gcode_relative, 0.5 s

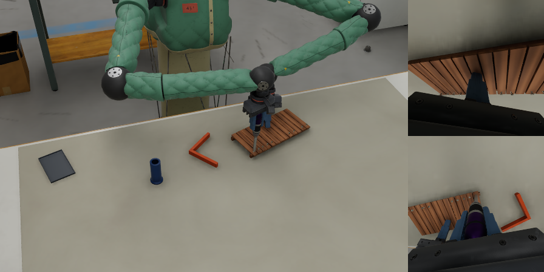R 750 43 164, 0 0 -100, 30 -95 0, 30. L 630 149 37, 42 -6 -90, 15 99 0, 0. Base. Camera 1988 -551 1357, -70 22 -68, 29 96 1

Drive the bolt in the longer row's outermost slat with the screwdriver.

T1 G91 G1 X-1.5 Y-0.4 Z12.2 A0.0 B0.0 C0.0 S19.5
